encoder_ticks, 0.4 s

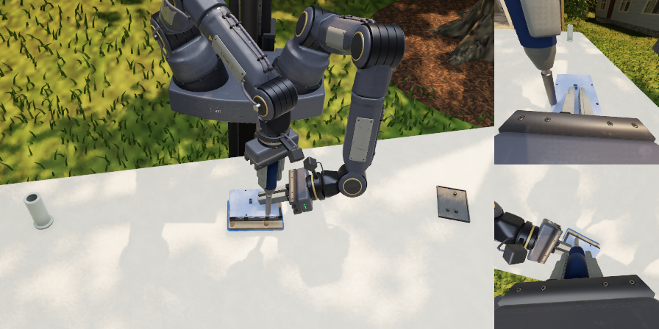R joints -33 58 0 70 -18 65 6, 508 75 179, -1 0 -100, 60 -80 -1, 33. L joints 7 65 -14 93 68 68 20, 465 62 66, -1 -94 -35, -100 1 -1, 7. Torso joints 528. Base. Camera 1233 56 920, -72 -3 -69, -5 100 0
1675,2711,2047,2843,1840,2785,2111,33,2129,2787,1894,3111,2826,2819,2277,7,528,0,0,2048

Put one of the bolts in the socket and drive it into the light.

1676,2714,2046,2849,1839,2773,2112,0,2129,2787,1894,3111,2826,2820,2278,9,527,0,0,2048
